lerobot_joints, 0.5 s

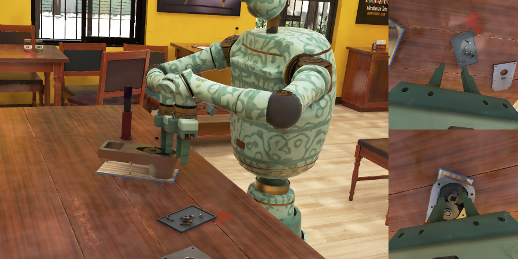R joints 73 29 -81 116 108 -119 124, 396 -84 863, 0 0 -100, 1 100 0, 40. L joints 89 45 -84 111 120 -112 96, 459 193 933, 0 0 -100, 12 99 0, 40. Torso joints 294. Base. Camera 1017 1432 1423, -41 -87 -29, -91 41 8
{"right_j1.pos": 73.2, "right_j2.pos": 28.7, "right_j3.pos": -80.7, "right_j4.pos": 115.6, "right_j5.pos": 108.1, "right_j6.pos": -118.7, "right_j7.pos": 124.2, "right_grip.pos": 37, "left_j1.pos": 89.3, "left_j2.pos": 45.3, "left_j3.pos": -83.7, "left_j4.pos": 111.4, "left_j5.pos": 120.3, "left_j6.pos": -112.5, "left_j7.pos": 95.7, "left_grip.pos": 36, "t1.pos": 293.7, "forward.pos": 0.0, "left.pos": 0.0, "turn_left.pos": 0.0}

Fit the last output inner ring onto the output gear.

{"right_j1.pos": 73.6, "right_j2.pos": 28.6, "right_j3.pos": -80.8, "right_j4.pos": 115.6, "right_j5.pos": 108.7, "right_j6.pos": -118.8, "right_j7.pos": 124.4, "right_grip.pos": 33, "left_j1.pos": 89.4, "left_j2.pos": 45.2, "left_j3.pos": -83.7, "left_j4.pos": 111.4, "left_j5.pos": 120.3, "left_j6.pos": -112.5, "left_j7.pos": 95.7, "left_grip.pos": 36, "t1.pos": 293.7, "forward.pos": 0.0, "left.pos": 0.0, "turn_left.pos": 0.0}
